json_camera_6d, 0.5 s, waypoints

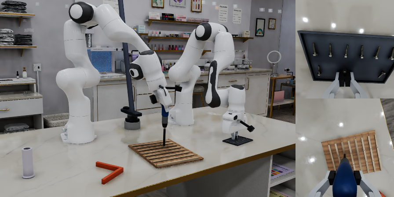R 84 46 1457, 32 91 25, 24 18 -95, 34. L 482 213 1675, -1 99 17, -73 11 -68, 2. Camera 509, 1 -98 -17
{"right": {"position": [0.084, 0.046, 1.457], "rotation": [0.919, -0.361, 0.158, 0.237, 0.184, -0.954], "gripper": 0.034}, "left": {"position": [0.482, 0.213, 1.675], "rotation": [0.686, 0.131, -0.715, -0.727, 0.113, -0.677], "gripper": 0.002}}

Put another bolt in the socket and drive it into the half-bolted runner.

{"right": {"position": [0.083, 0.048, 1.458], "rotation": [0.918, -0.364, 0.159, 0.237, 0.181, -0.954], "gripper": 0.000}, "left": {"position": [0.482, 0.213, 1.675], "rotation": [0.687, 0.131, -0.715, -0.727, 0.113, -0.677], "gripper": 0.003}}
